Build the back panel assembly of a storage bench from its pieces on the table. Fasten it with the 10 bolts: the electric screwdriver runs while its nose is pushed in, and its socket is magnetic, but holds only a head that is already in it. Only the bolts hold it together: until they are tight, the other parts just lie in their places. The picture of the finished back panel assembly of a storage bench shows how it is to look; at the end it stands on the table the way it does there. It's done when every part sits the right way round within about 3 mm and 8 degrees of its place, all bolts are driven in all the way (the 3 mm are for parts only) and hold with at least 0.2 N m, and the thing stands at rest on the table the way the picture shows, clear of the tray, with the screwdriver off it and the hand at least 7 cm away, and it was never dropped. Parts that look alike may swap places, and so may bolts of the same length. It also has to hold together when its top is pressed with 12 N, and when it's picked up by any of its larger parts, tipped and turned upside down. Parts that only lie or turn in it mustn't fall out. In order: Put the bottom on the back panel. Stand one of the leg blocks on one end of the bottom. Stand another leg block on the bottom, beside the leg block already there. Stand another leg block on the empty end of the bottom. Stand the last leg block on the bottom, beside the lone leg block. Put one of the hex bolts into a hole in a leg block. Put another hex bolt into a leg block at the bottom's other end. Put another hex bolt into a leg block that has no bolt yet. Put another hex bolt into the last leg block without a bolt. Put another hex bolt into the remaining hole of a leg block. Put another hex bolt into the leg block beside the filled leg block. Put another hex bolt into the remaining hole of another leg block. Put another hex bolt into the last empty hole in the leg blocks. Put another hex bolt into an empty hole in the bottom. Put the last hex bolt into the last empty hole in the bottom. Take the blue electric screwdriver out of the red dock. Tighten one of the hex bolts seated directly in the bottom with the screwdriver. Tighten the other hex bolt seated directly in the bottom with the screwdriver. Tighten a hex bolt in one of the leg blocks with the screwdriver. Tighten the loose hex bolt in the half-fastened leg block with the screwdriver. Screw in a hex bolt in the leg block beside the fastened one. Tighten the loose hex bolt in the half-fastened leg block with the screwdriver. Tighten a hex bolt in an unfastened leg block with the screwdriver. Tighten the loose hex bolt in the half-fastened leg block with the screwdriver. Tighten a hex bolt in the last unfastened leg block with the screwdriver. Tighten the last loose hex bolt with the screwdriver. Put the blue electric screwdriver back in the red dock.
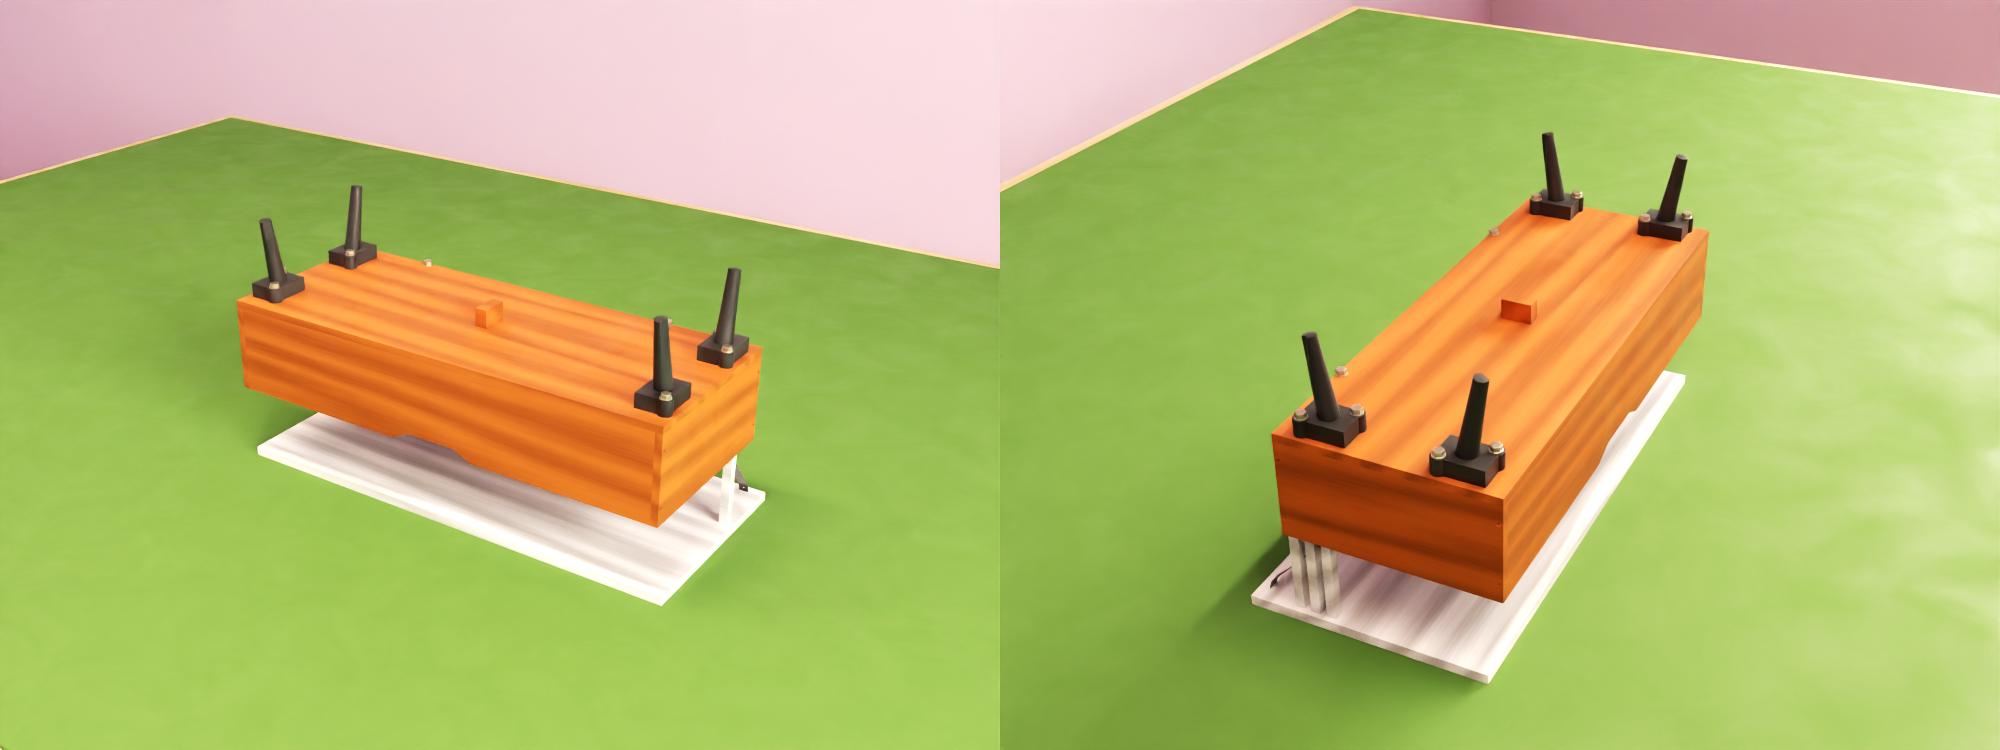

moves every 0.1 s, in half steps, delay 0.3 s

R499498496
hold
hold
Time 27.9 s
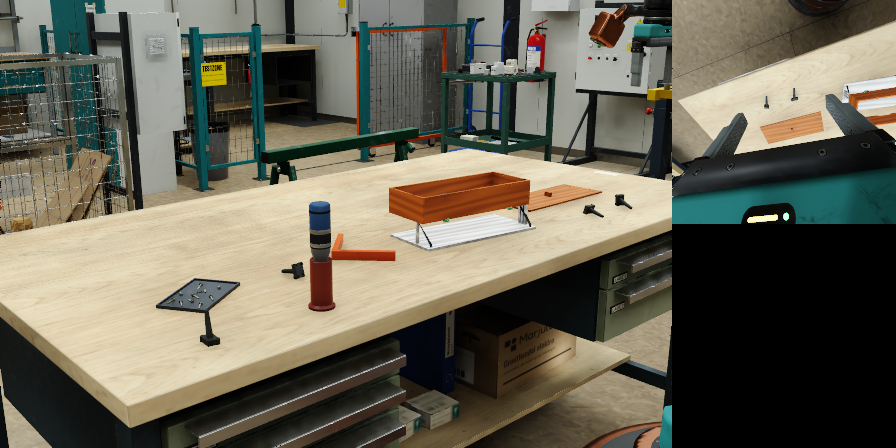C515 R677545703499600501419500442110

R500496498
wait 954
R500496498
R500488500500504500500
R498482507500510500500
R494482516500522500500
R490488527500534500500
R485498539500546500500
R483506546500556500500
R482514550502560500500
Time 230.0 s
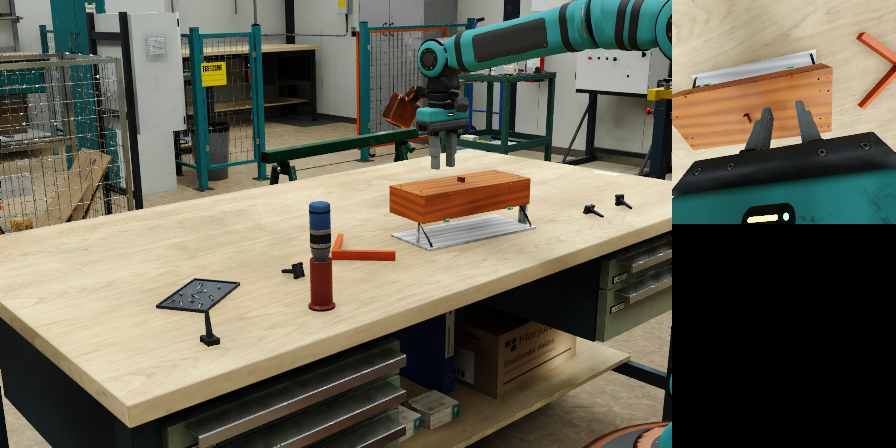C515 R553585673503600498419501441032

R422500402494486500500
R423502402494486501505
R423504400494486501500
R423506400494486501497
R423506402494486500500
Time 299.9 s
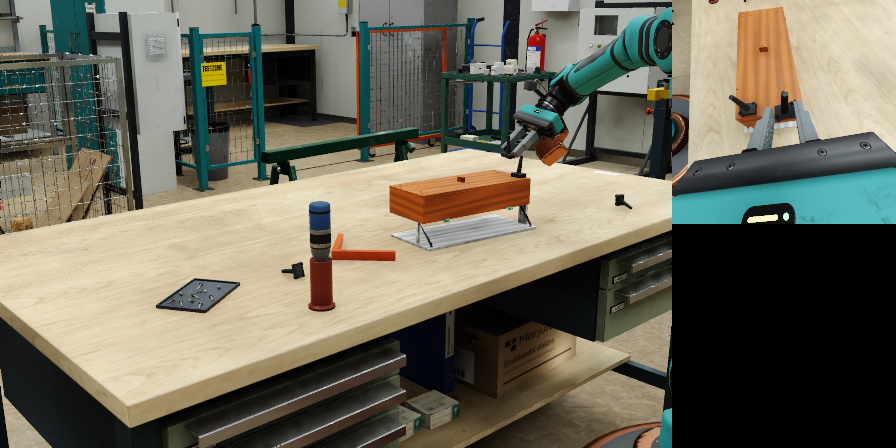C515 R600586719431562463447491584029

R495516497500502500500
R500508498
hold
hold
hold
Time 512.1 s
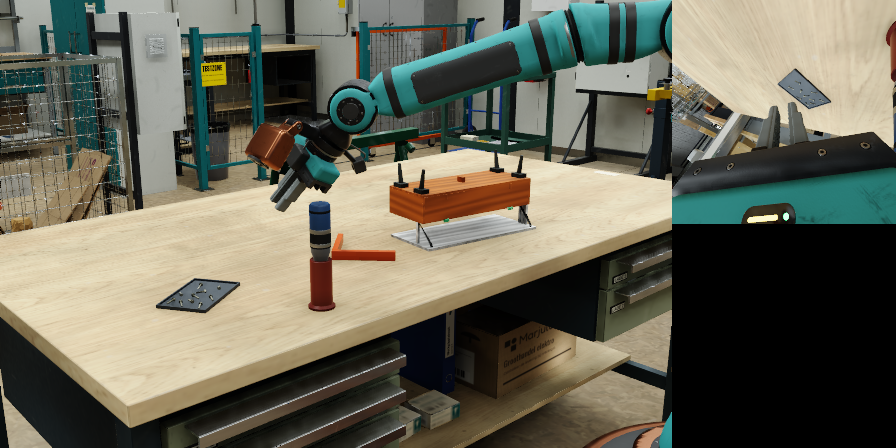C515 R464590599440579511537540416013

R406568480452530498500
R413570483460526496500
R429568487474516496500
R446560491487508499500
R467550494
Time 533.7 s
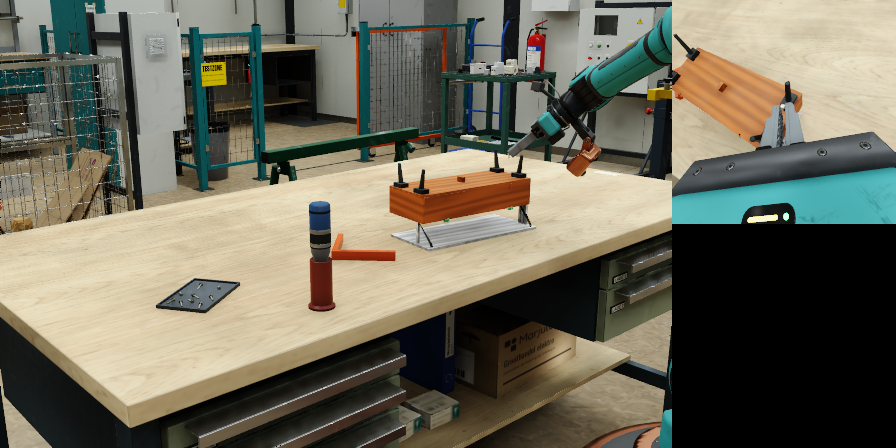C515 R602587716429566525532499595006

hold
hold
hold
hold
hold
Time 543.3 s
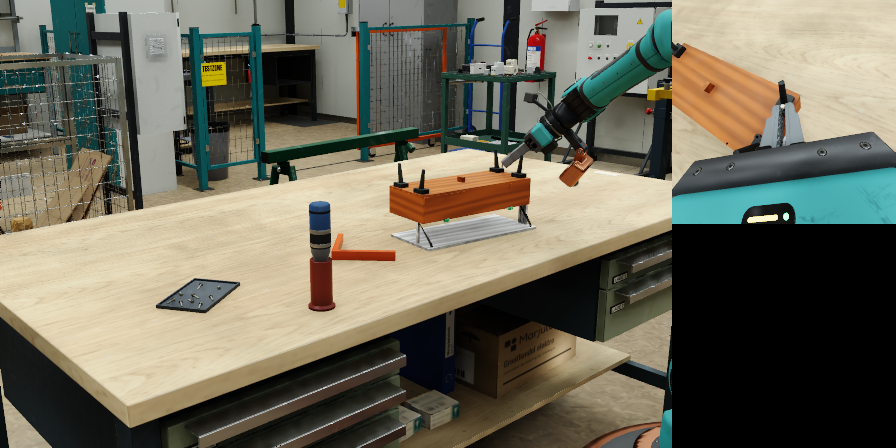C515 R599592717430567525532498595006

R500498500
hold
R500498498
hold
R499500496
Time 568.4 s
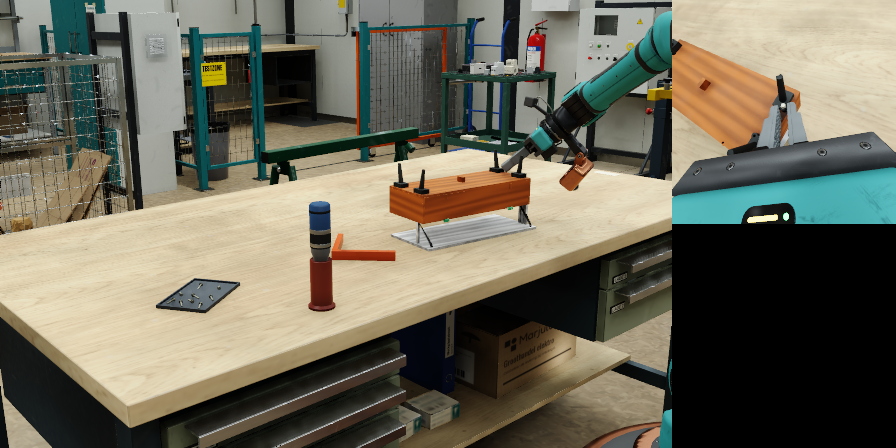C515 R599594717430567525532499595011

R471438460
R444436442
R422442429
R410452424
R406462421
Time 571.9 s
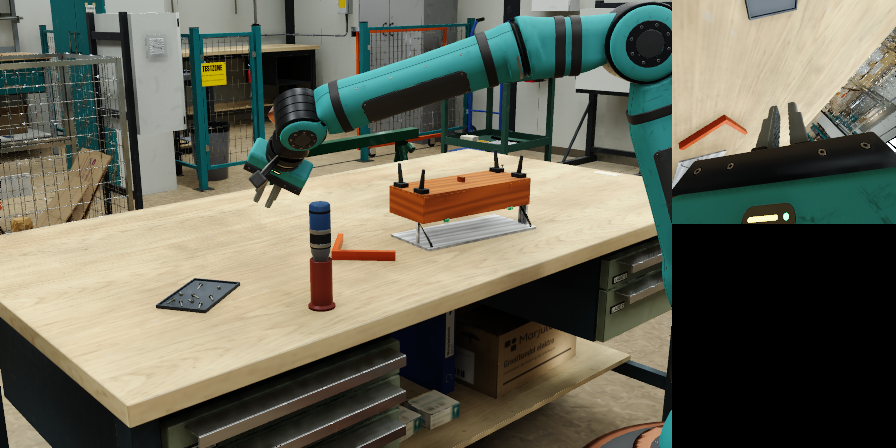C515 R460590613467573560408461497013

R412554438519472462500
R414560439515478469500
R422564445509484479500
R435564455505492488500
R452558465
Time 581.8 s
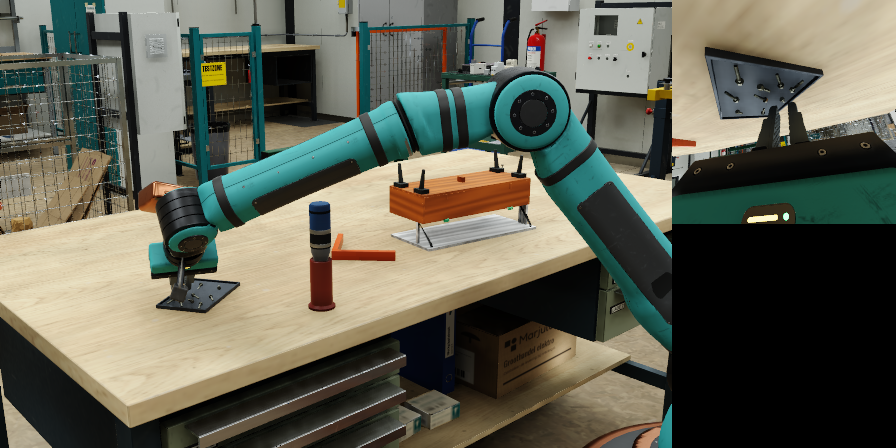C515 R427622591479571567405501469013

R502502500
hold
R502500500
hold
hold
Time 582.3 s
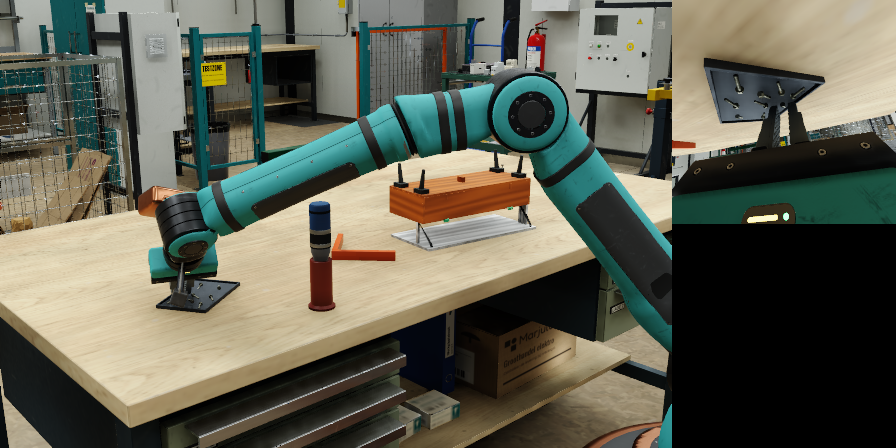C515 R427623591479571567405501469013

R502496500500500500487
hold
hold
hold
hold
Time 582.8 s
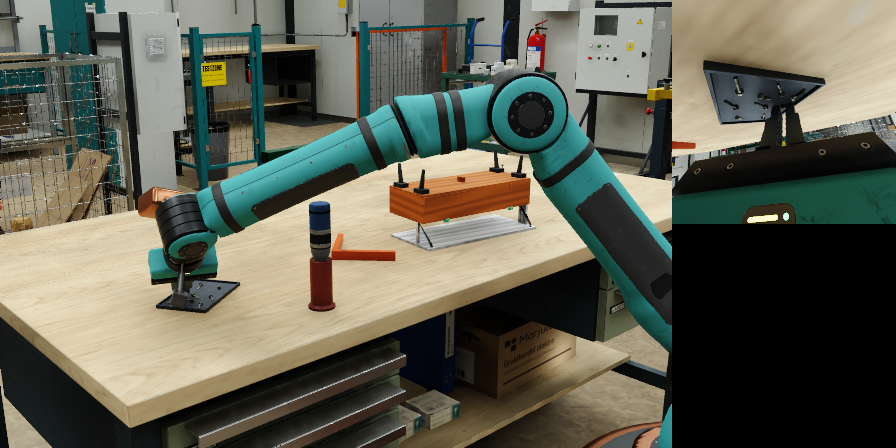C515 R427623591479571567405501469006

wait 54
R504494499
R504484499
R506468500
R516448506
R533432516497502505500
R556420527491510515500
R577420536486518526500
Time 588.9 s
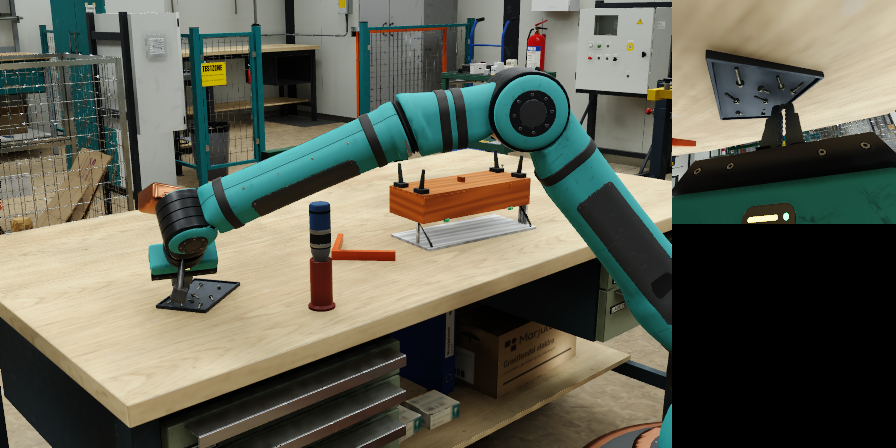C515 R428619591479571567405502468006

R587424544480528536500
R592434547475532541500
R595440548472536544500
R600442551472536544500
R604444552470538543500
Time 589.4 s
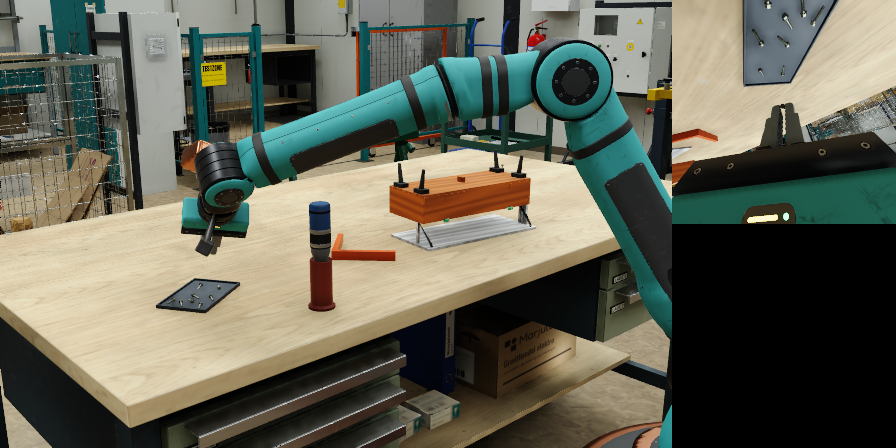C515 R444603600474573562404479484006

R604448554469538541500
R604454552469538541500
R604456552469538539500
R606458552468538537500
R606460553466538536500
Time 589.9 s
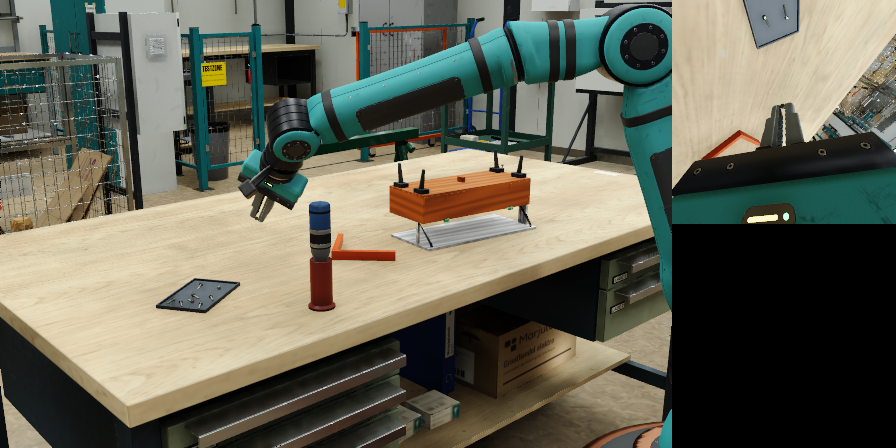C515 R467591611465577553417448521006

R609466555466538536500
R609470555463540534500
R611472554463540532500
R609474555462540530500
R609476557462538530500
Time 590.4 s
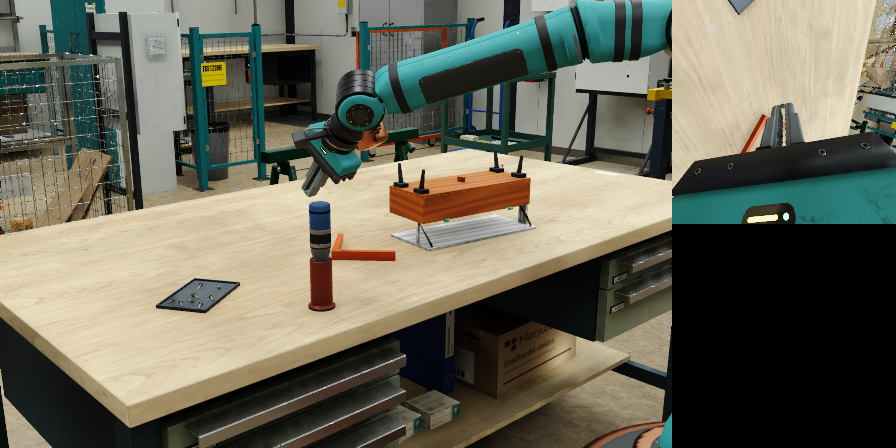C515 R493583625456579543450439562006

R610480559462540528500
R612484560459540527500
R610490561459540525500
R609494563457540525500
R607498564456542523500
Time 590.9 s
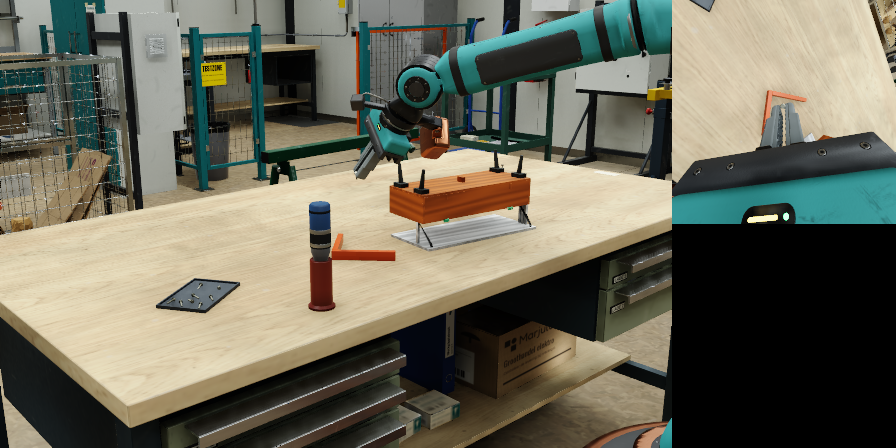C515 R515579637450579534484453587006

R605502564456542523500
R601508563458538521500
R594518563463532516500
R582526562472524511500
R561536553485516506500
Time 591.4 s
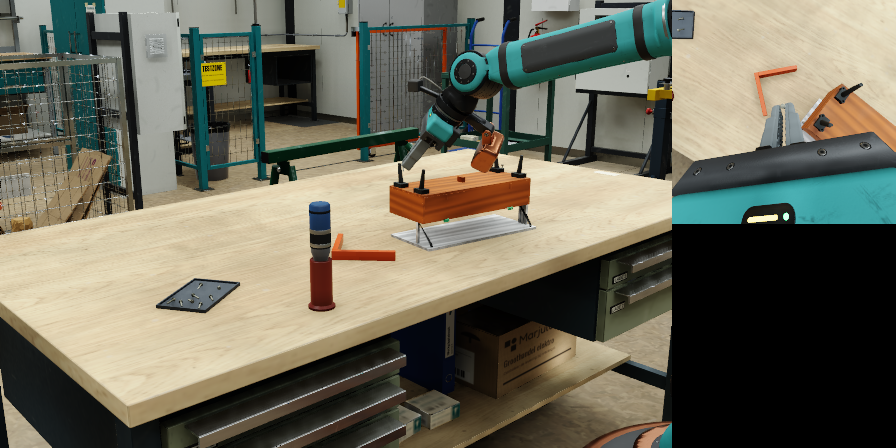C515 R539579651443579523520486597006

R537538542494508501500
R515536525
R500526515
R493516504
R496508501
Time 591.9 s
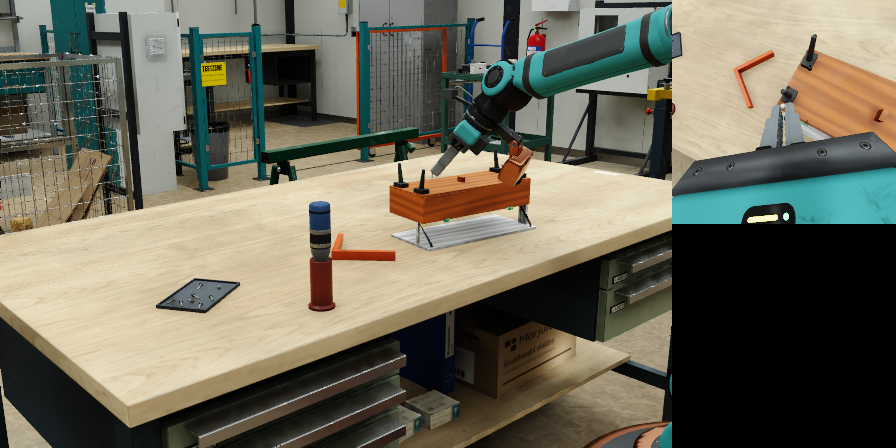C515 R551587663441578520532500595006

R500504498
hold
R500498498
hold
hold
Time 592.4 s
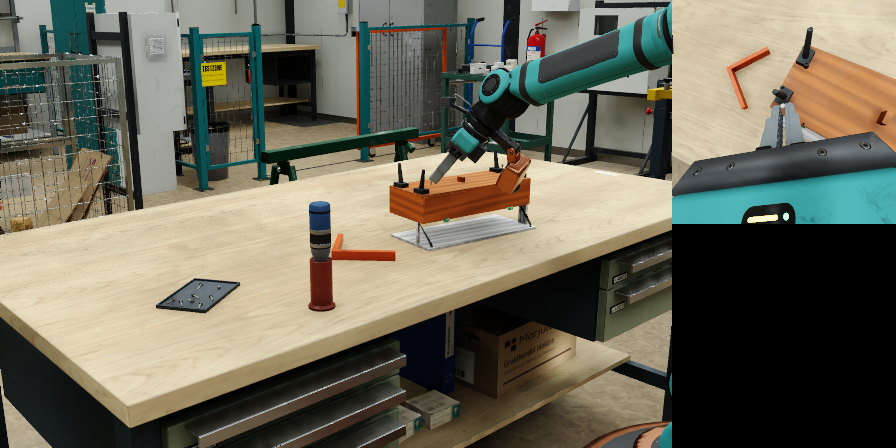C515 R550590664442579520532499595006

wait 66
R498500500501500498500
R492504502503500495500
R492506502503500495500
R494506501
R498504500501500498500
R500504500
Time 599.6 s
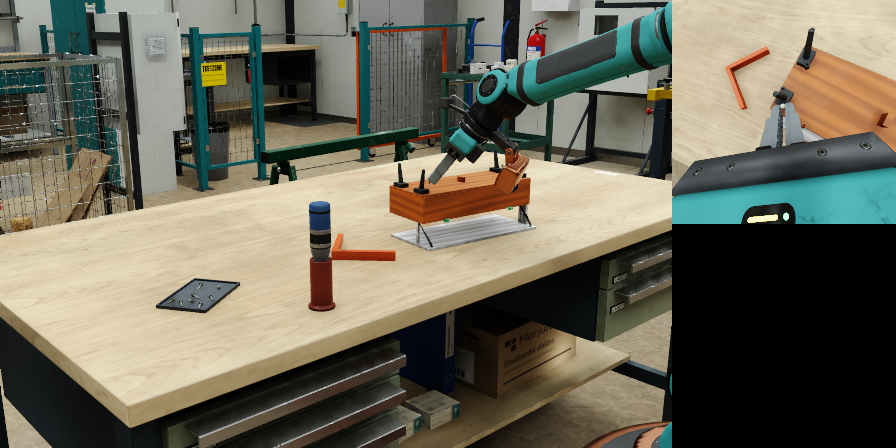C515 R549591664443580521532498595006

hold
R502500500
hold
hold
R500500498
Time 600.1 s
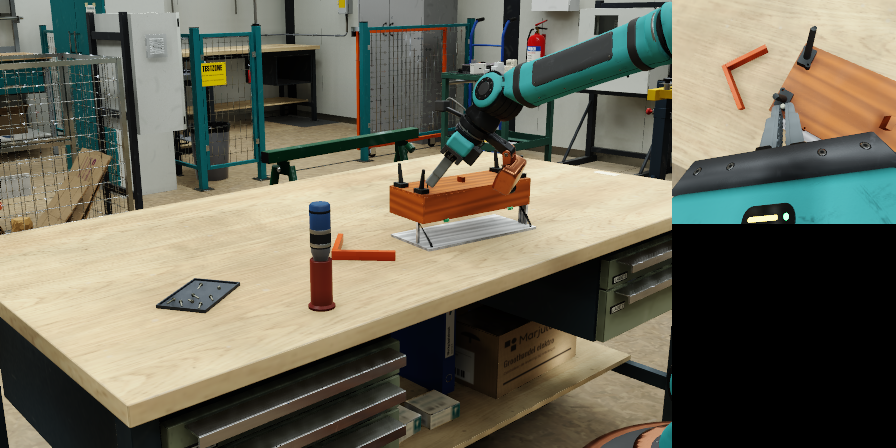C515 R549592664444580521531497595006

hold
R501498498
hold
R504498499
hold
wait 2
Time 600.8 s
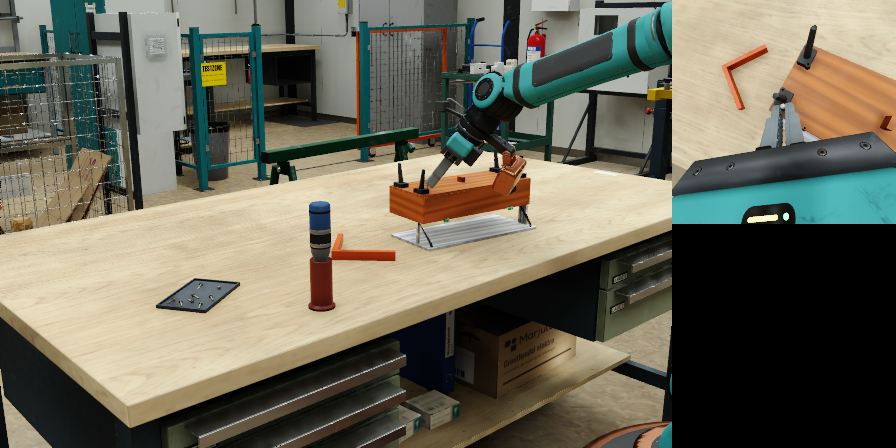C515 R549592664444580521531497595006

R500500500
hold
R500502500
hold
R502500500
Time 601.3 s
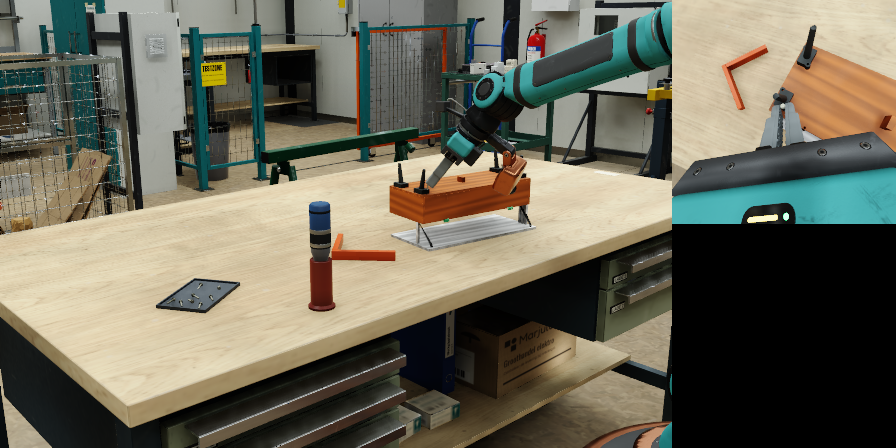C515 R549592664444580521531497595006

hold
hold
hold
hold
hold
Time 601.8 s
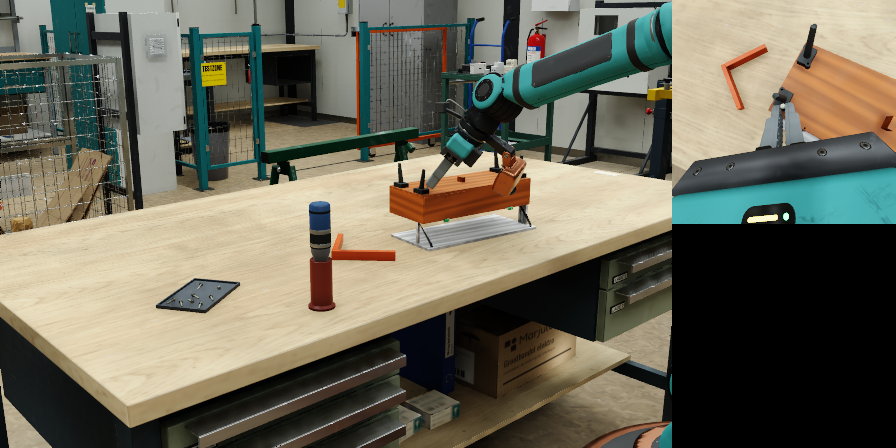C515 R549593664444580521531497595006

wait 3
R502498500
R501500498
R501504498
R501506498
R502506500
R502504500
hold
R501502498500500500515
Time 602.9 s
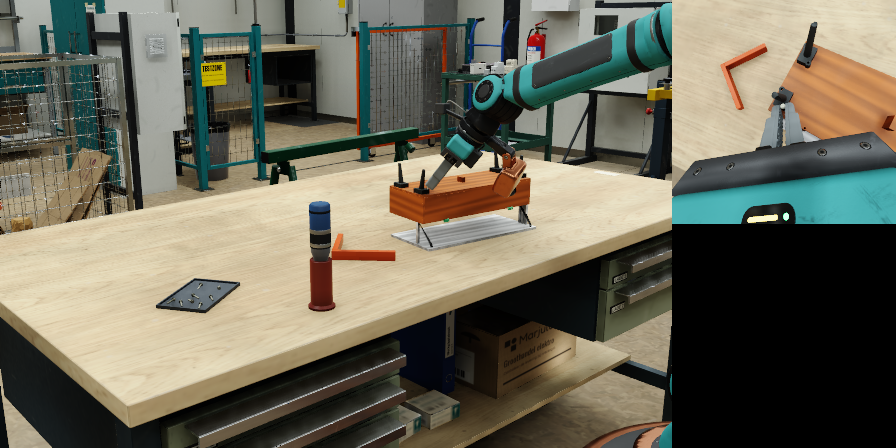C515 R549594664444580521532497595006

R501500498500500500505
hold
hold
hold
hold
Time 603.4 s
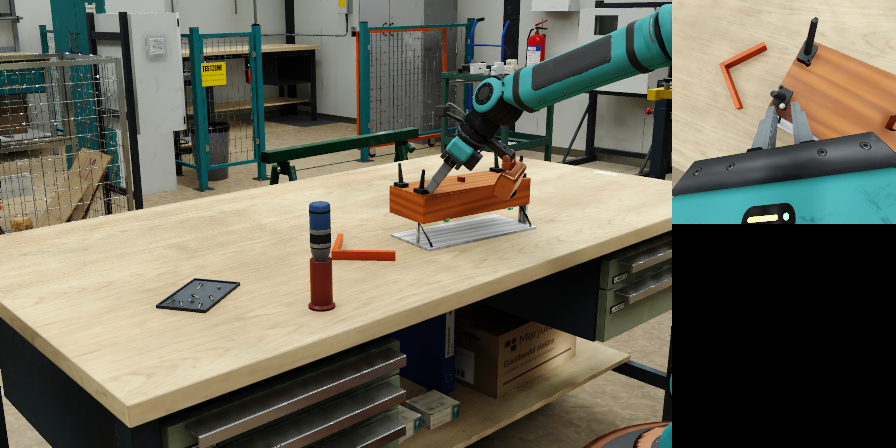C515 R549595664444580521531497595011

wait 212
R504496499
R508488498
R511476495
R512456491
R509438487
R501416481504498499500
R489402472509492496500
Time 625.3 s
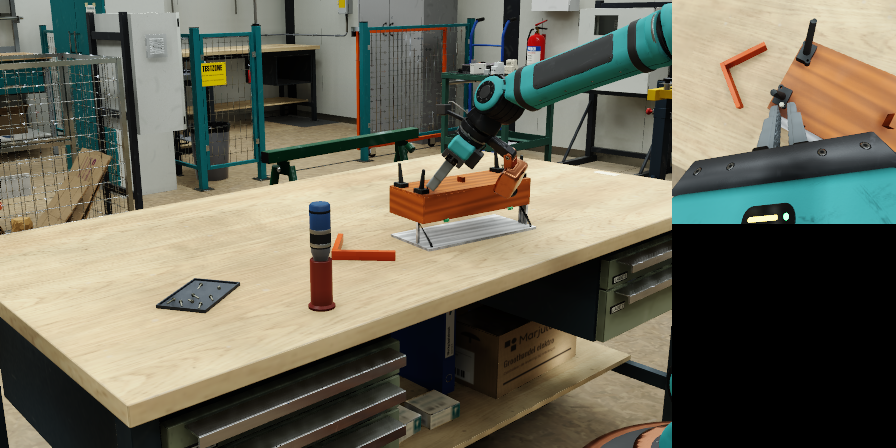C515 R550592664444580521531497595011

R472396464520482491500
R456398457530474486500
R441402453537468482500
R429410450540466479500
R420422446540464479500
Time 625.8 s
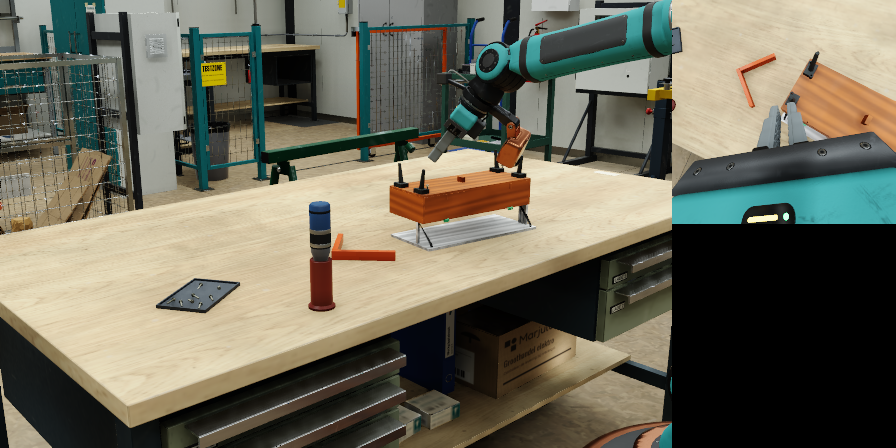C515 R548573658446581524525488596011

R413434444540466478500
R409446441537466476500
R402456440537466476505
R400470441537466474500
R400480441535466475497
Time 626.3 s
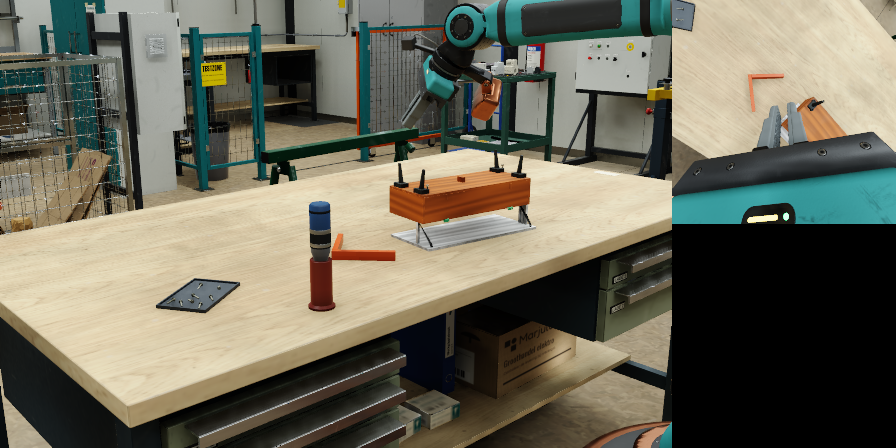C515 R531555647452580535494457590011

R398492439534466471500
R396504442532466471500
R396514442531466469500
R399524443531468469500
R401532445531468467500
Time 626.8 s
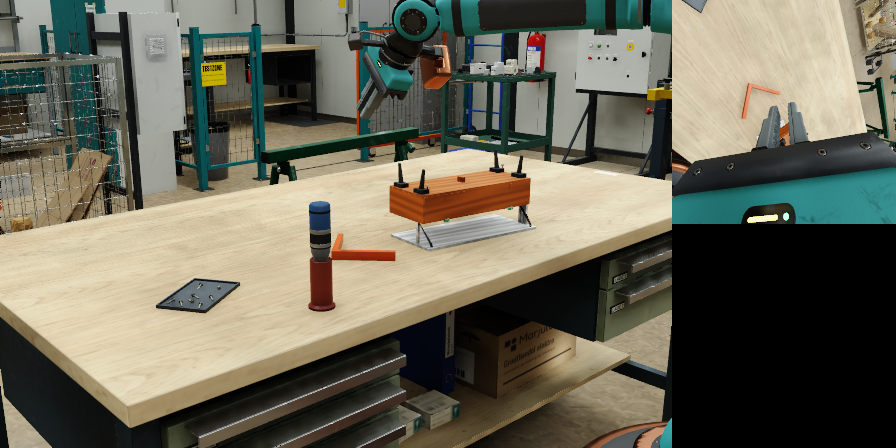C515 R505550632460579547457439567013

R406542446531468467500
R409550449528468466500
R413558450528470466500
R416564453526470464500
R420570454526470464500
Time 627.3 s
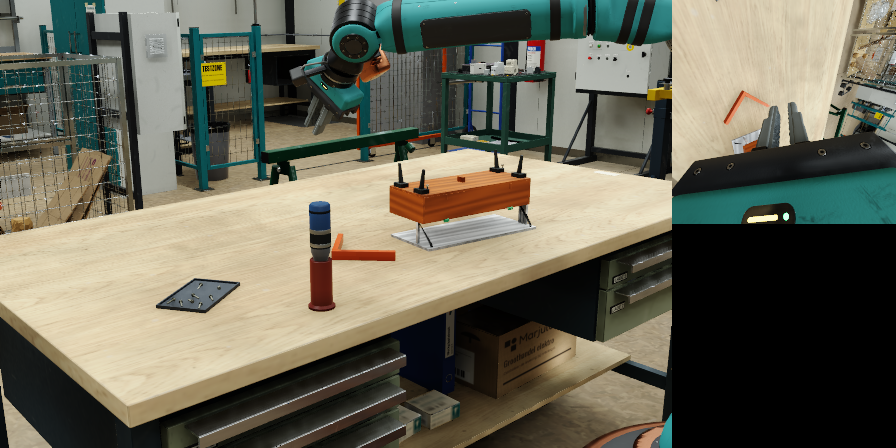C515 R484557621467576556430441540013

R423574458526472463500
R428580459525472461500
R430586460523472459500
R435588463523472459500
R440592466521474460500
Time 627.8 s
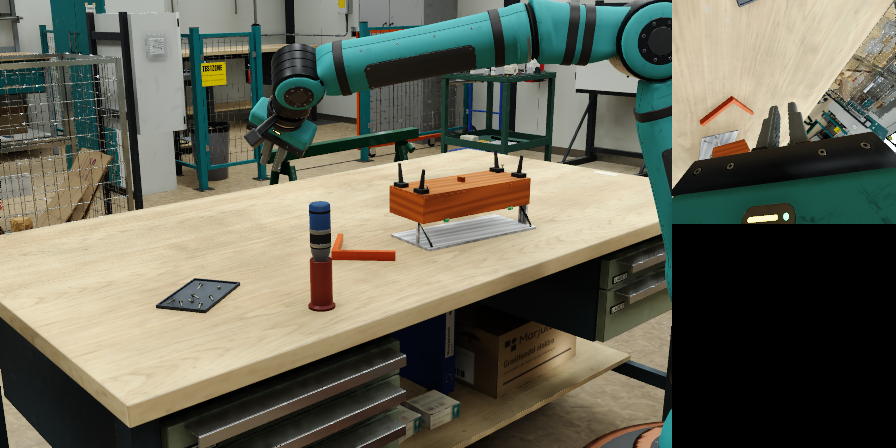C515 R465573610475572565409459510013

R445598469521476462500
R449602472516480467500
R459600477512484474500
R469592483
R480578486503496495500
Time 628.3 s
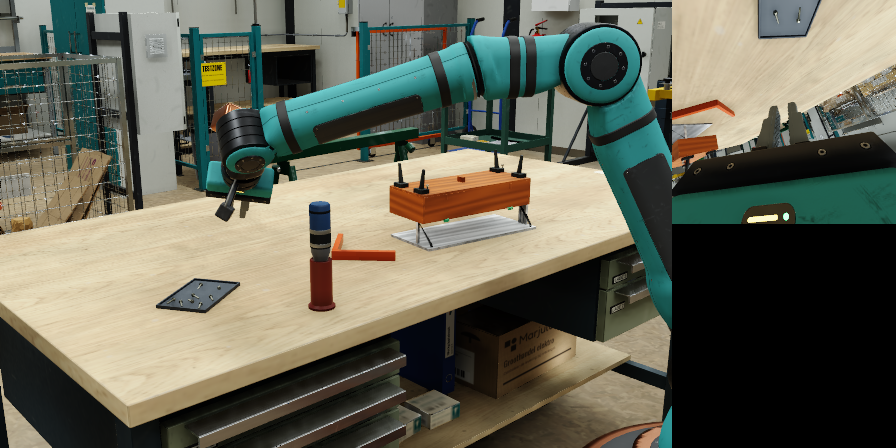C515 R450595603483567572401491485013

R490560492
R497542495500500500500
R500524500
R502514500
hold
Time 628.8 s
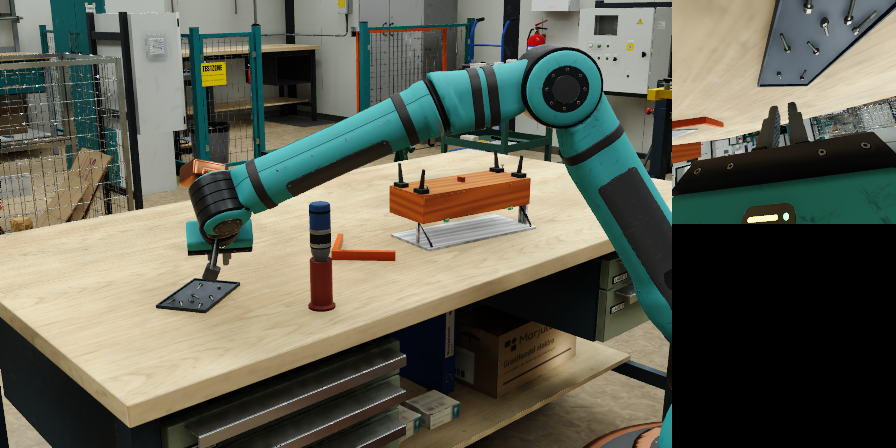C515 R444614599485565574402501480013

hold
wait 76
R502498500
R502502500
R501508498502500500500
R501516498
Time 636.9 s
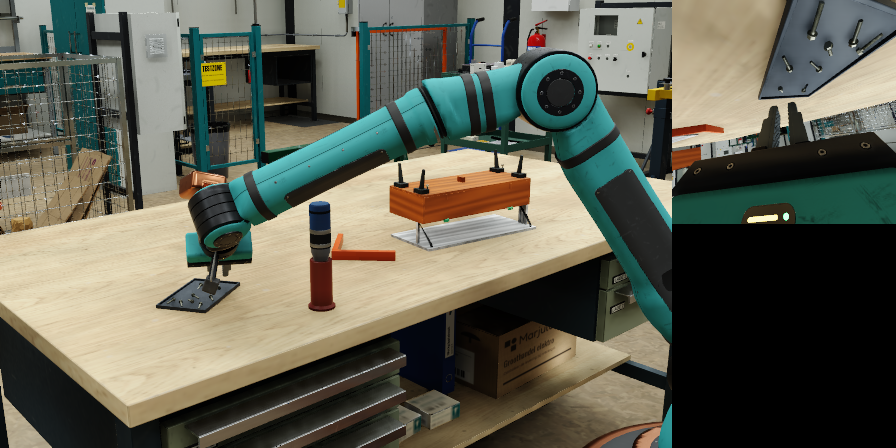C515 R444617599485565574402501480013

R501522498502498500500
R502518500
R502510500
R502504500
R502504500
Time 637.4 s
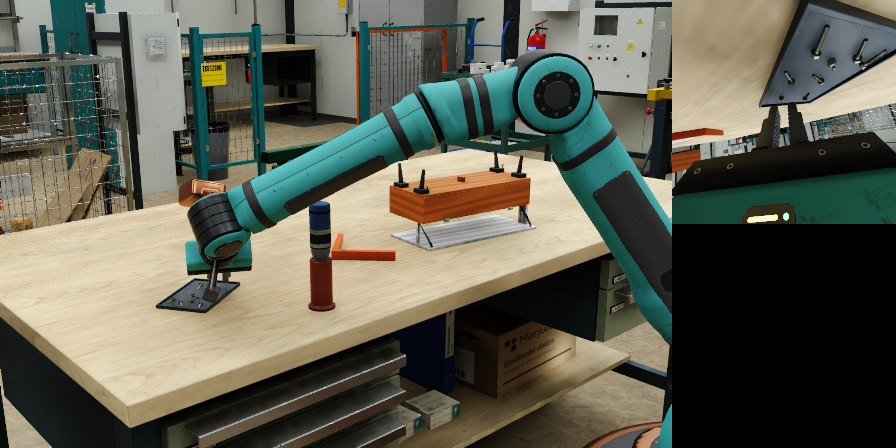C515 R444621599485565575402501479013

hold
R502500500
hold
R502500500
hold
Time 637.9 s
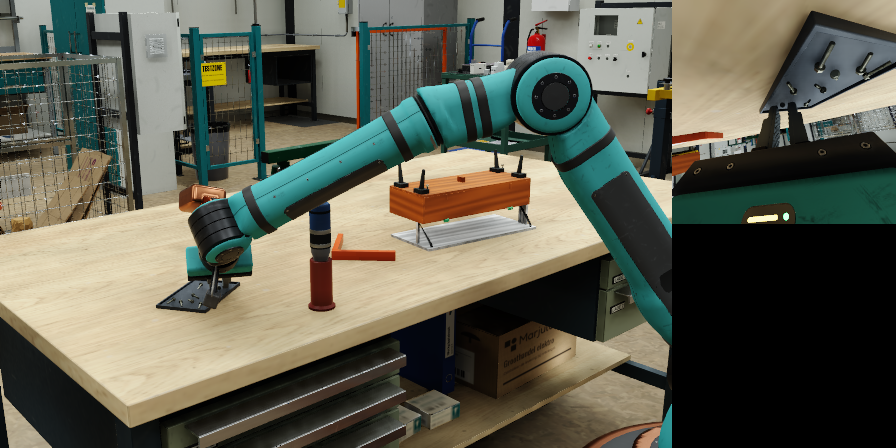C515 R444623599485565575402501479013

R504498499500500500487
hold
hold
hold
hold
hold
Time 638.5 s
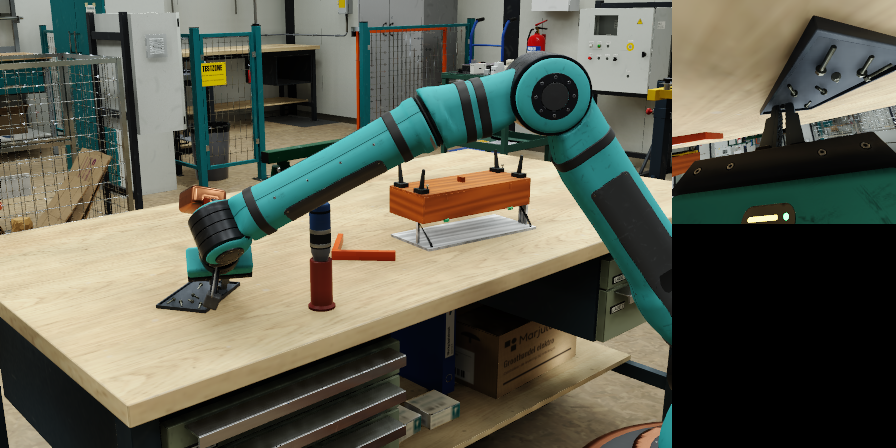C515 R444623599485565575402501479006

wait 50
R502490500
R502480501
R509466510499504502500
R518452522493508504500
R534446543488516509500
R551444561481522513500
R564448574478528518500
R573450583474532521500
